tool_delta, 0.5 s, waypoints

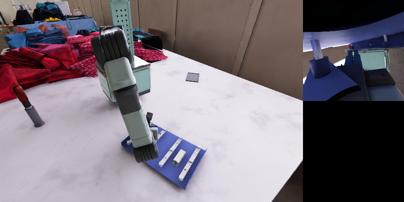R -39 503 517, -4 38 92, -100 0 -4, 6. Camera 553, -2 58 82, 100 3 0

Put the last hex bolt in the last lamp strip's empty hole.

R499501500500501500515
